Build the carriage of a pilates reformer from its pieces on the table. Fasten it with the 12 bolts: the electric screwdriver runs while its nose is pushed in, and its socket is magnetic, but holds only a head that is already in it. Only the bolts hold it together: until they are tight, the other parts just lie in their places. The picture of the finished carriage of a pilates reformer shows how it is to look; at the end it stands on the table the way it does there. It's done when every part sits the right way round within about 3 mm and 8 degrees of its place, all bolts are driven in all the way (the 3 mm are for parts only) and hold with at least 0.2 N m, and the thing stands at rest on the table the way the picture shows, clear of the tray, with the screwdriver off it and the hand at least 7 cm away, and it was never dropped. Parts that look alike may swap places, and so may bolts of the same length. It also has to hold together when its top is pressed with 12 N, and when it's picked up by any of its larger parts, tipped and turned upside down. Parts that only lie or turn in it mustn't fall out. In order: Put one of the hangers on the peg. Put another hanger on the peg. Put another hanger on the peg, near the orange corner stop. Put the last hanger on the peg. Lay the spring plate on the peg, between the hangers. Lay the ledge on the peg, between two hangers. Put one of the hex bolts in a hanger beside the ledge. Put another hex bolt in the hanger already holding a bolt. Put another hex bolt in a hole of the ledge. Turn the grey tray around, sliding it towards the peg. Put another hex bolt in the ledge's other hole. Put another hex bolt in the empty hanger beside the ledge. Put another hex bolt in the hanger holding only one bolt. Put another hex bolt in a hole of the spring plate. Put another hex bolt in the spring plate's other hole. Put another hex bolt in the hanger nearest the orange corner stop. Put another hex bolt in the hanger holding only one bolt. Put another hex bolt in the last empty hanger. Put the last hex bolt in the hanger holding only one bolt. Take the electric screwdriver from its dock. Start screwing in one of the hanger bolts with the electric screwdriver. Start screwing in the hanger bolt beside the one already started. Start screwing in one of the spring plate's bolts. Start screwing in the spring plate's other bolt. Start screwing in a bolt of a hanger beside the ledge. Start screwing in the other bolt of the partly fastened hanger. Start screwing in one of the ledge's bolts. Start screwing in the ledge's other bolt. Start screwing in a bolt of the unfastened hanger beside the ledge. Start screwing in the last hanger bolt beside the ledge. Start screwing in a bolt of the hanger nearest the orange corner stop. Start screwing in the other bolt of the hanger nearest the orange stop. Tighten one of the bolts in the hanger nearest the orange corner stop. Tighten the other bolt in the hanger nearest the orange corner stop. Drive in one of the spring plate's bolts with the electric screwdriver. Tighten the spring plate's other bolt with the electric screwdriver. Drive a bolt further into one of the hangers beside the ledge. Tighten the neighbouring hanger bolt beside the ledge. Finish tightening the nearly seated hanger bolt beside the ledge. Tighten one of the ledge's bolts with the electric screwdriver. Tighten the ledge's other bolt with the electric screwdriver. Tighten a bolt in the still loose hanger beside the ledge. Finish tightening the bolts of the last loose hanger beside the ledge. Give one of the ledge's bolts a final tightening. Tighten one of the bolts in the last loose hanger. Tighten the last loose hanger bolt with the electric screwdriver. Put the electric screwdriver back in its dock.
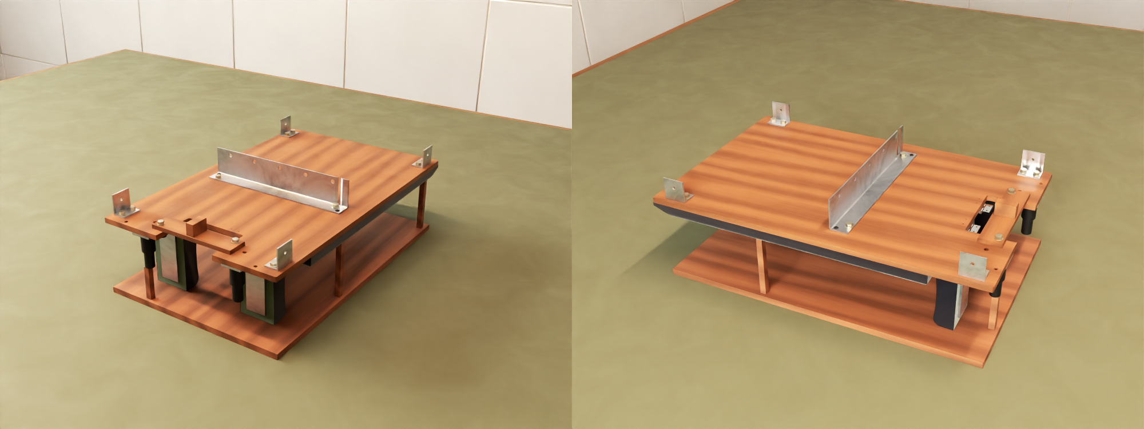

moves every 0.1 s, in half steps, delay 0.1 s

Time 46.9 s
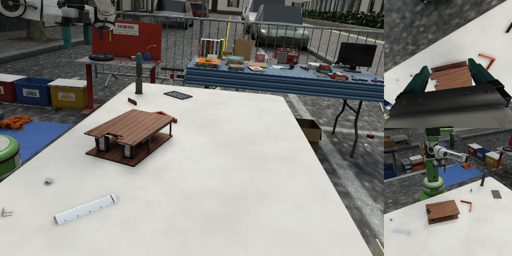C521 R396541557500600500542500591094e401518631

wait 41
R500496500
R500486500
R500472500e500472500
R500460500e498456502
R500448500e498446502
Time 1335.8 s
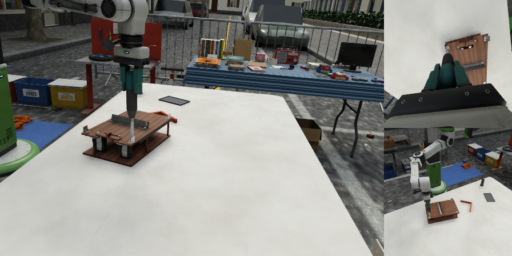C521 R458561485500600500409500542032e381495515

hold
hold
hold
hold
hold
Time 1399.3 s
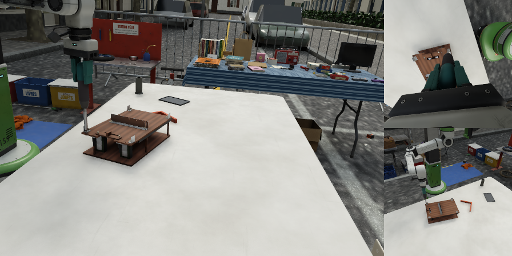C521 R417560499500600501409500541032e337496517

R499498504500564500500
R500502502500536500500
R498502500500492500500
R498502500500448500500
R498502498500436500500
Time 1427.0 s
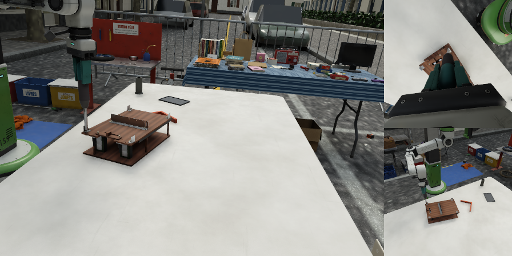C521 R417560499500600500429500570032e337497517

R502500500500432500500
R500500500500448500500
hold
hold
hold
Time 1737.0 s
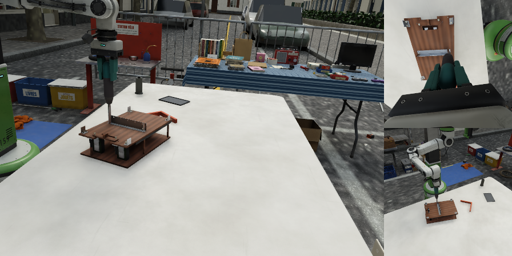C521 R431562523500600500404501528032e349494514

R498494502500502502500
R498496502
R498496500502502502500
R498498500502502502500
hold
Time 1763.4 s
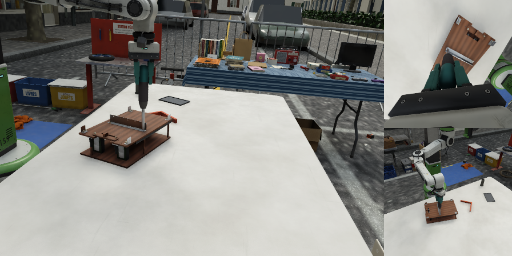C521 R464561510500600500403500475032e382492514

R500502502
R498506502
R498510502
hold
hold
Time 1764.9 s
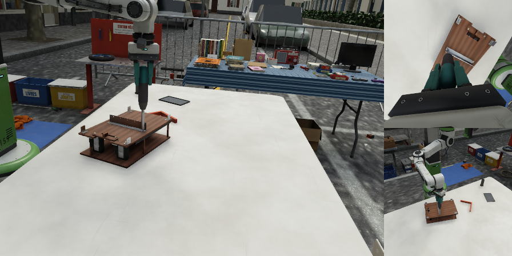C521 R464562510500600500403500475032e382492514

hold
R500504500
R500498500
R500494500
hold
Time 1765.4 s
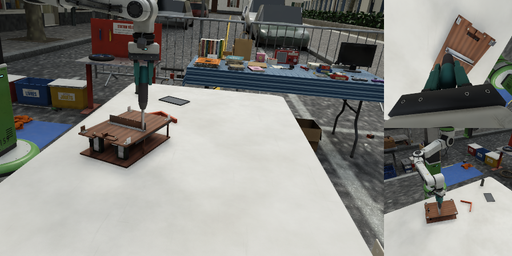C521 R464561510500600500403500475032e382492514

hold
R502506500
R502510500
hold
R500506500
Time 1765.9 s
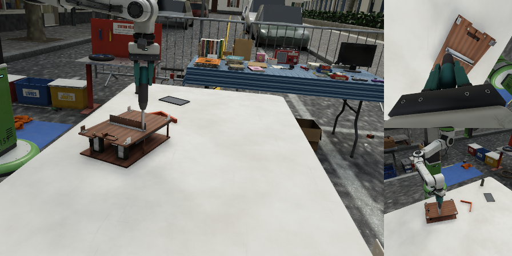C521 R464562510500600500403500475032e382492514

hold
R500504500
R502498500
R502492500
R500494500
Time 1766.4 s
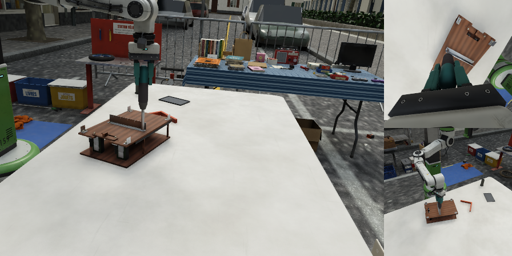C521 R464561510500600500403500475032e382492514

hold
hold
hold
hold
hold
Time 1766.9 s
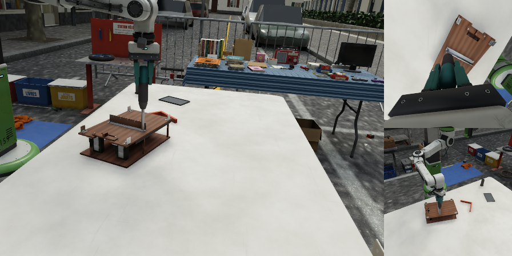C521 R464561510500600500403500475032e382492514

hold
hold
hold
hold
hold
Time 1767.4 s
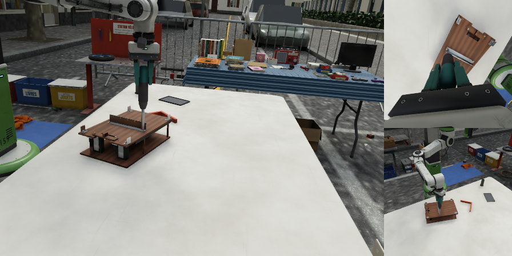C521 R464561510500600500403500475032e382492514

R500498500
R500500500
R500506500
R498510500
R498512500
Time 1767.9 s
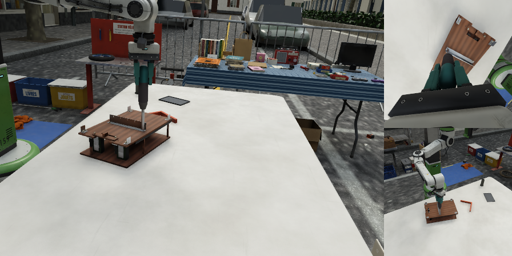C521 R464562510500600500403500475032e382492514

hold
hold
R500506500
R500502500
R500496500
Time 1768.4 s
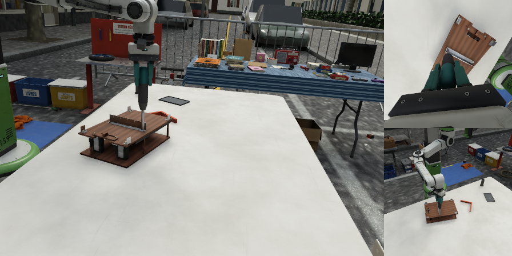C521 R464562510500600500403500475032e382492514

R500494502
hold
R500498500
hold
hold
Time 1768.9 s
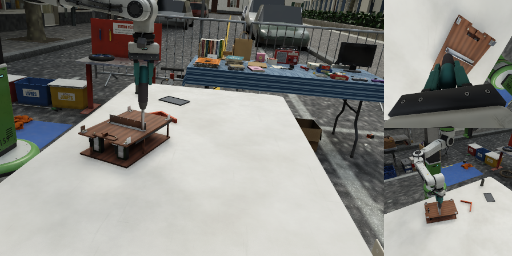C521 R464561510500600500403500475032e382492514

hold
hold
hold
hold
hold
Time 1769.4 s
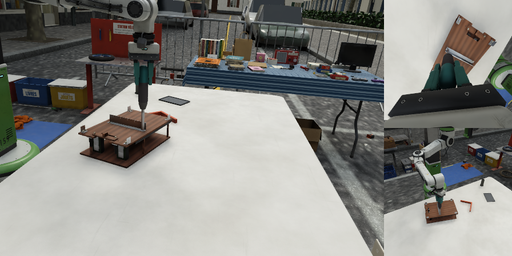C521 R464561510500600500403500475032e382492514

hold
hold
hold
R500500500
hold
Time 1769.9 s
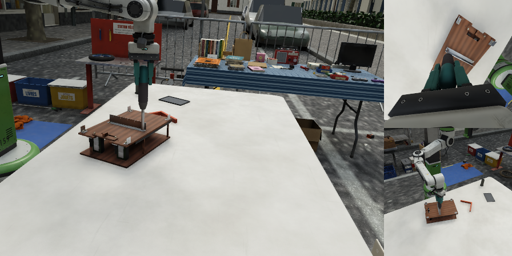C521 R464561510500600500403500475032e382492514

R500504500
R500510500
R500512502
hold
R500502500
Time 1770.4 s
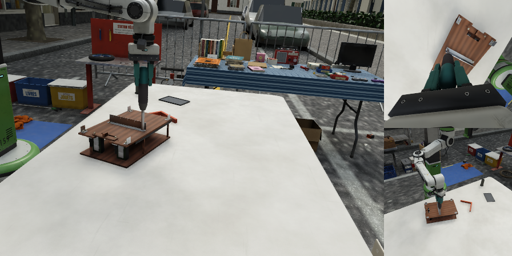C521 R464562511500600499403500475032e382492514

R498494500
R498492500
hold
hold
hold
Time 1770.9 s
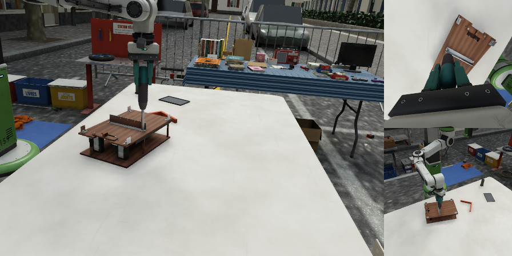C521 R463562510500600500403500475032e381492514

hold
hold
hold
hold
hold
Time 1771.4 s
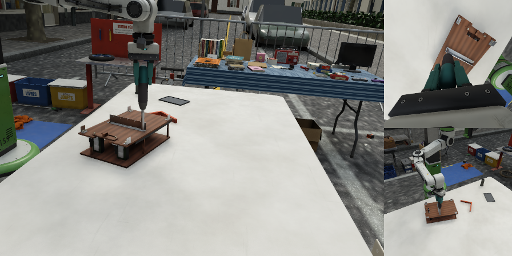C521 R463562510500600500403500475032e381492514

hold
hold
hold
hold
R500498500
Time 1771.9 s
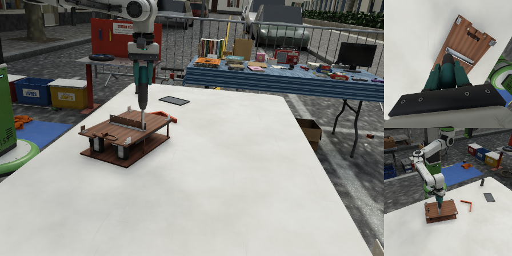C521 R463562510500600500403500475032e381492514

R500500500
R500502500
R500508500
R500512500
hold
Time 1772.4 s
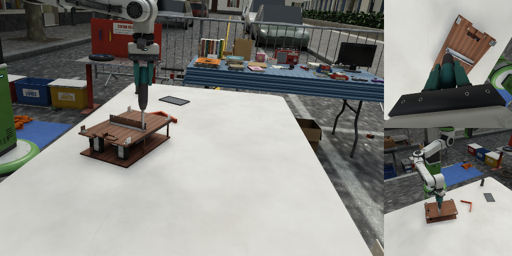C521 R463562510500600500403500475032e382492514

hold
R500498500
R500492500
R500492500
hold
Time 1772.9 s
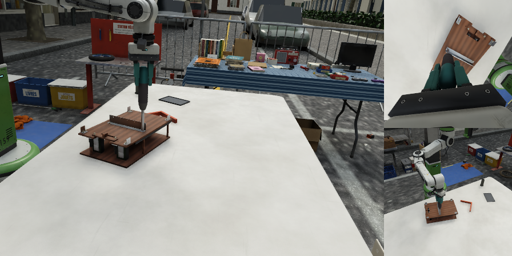C521 R463562510500600500403500475032e382492514

R500494500
hold
R500496500
R500498500
hold
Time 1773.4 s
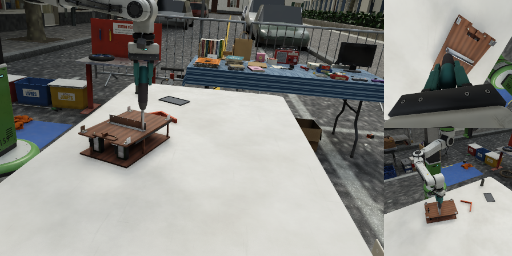C521 R463562511500600500403500475032e382492514

hold
hold
hold
hold
hold
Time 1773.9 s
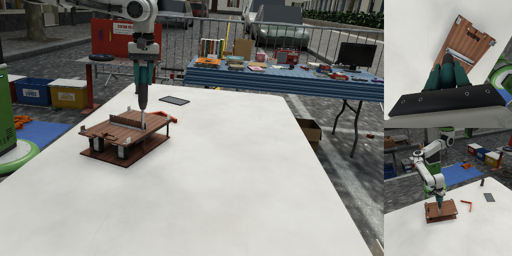C521 R463562511500600500403500475032e382492514

hold
R500500500
R498502500
R498506502
R500512502
R500512500
R500508500
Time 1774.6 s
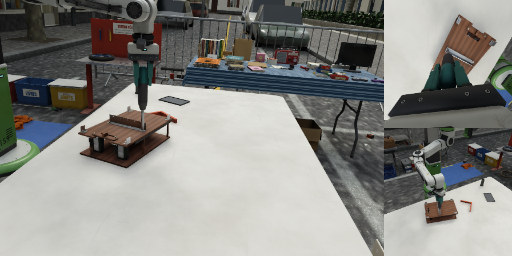C521 R463562511500600499403500475032e381492514

R500500500
R500494500
R500492500
R500494500
hold
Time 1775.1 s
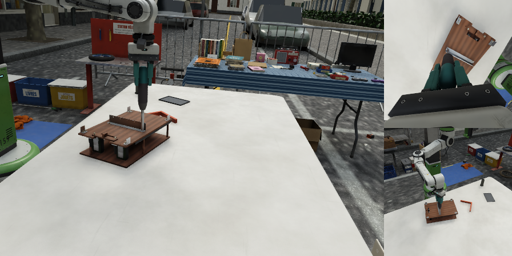C521 R463562511500600500403500475032e381492514

hold
hold
hold
hold
hold
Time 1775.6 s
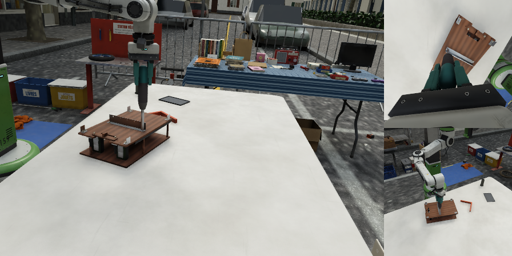C521 R463562511500600500403500475032e381492514

hold
hold
hold
hold
hold
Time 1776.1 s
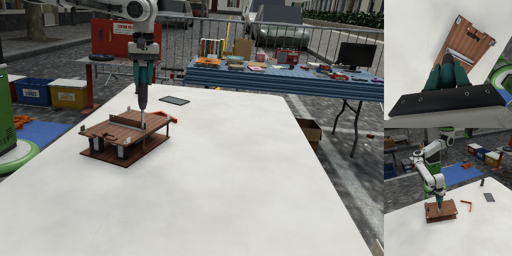C521 R463562511500600500403500475032e381492514

hold
R500494500
R500488500
R500484500
R500486500
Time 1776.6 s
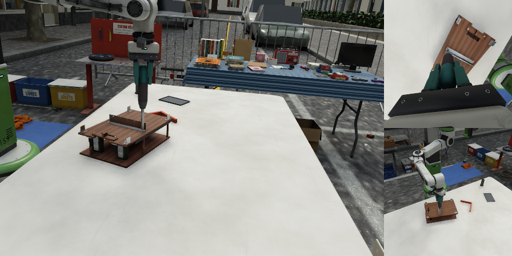C521 R463561511500600500403500475032e381491514

hold
R500496500
hold
hold
hold
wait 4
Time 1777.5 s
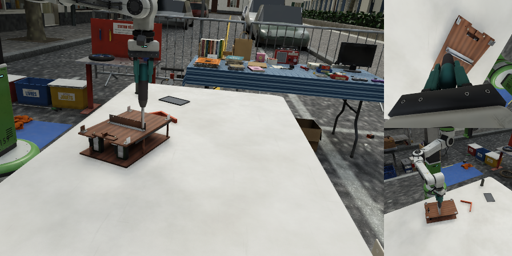C521 R463560511500600500403500475032e381491514

hold
hold
hold
hold
hold
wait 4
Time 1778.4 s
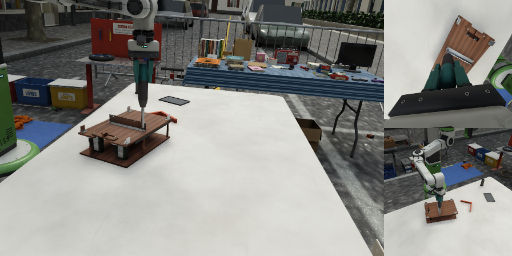C521 R463560511500600500403500475032e381491514

hold
hold
hold
hold
hold
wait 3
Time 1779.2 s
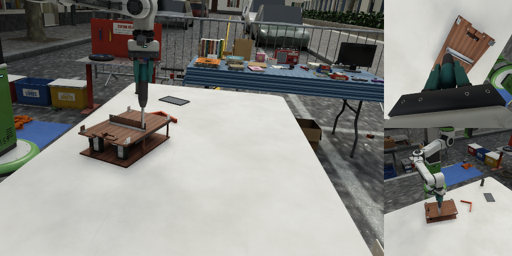C521 R463560511500600500403500475032e381491514

hold
hold
hold
hold
hold
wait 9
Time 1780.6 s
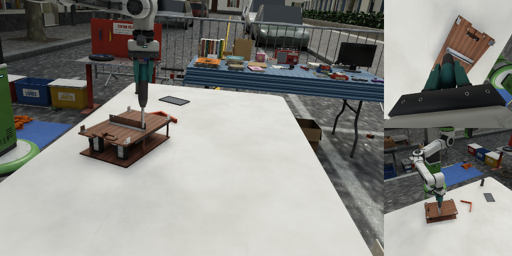C521 R463560511500600500403500475032e381491514

hold
hold
hold
hold
hold
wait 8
